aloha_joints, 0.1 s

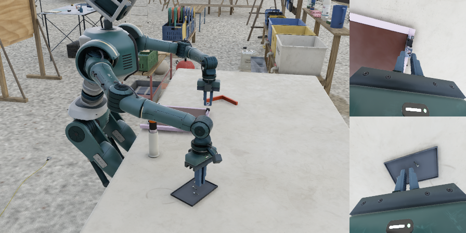R joints 75 58 -84 50 -92 80 -153, 517 -543 42, 0 0 -100, -58 -81 -1, 9. L joints 77 26 -83 88 -102 91 150, 494 96 78, 0 0 -100, 100 -2 0, 16. Torso joints 335. Base. Camera 589 -1559 738, -14 90 -41, 99 16 1
[1.337, 0.456, -1.441, 1.533, -1.785, 1.589, 2.610, 0.15, 1.307, 1.006, -1.465, 0.864, -1.598, 1.390, -2.667, 0.08, 0.335, 0.000, 0.000, 0.000]

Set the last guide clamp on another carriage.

[1.326, 0.469, -1.441, 1.530, -1.784, 1.580, 2.604, 0.00, 1.307, 1.006, -1.465, 0.864, -1.598, 1.390, -2.667, 0.09, 0.334, 0.000, 0.000, 0.000]
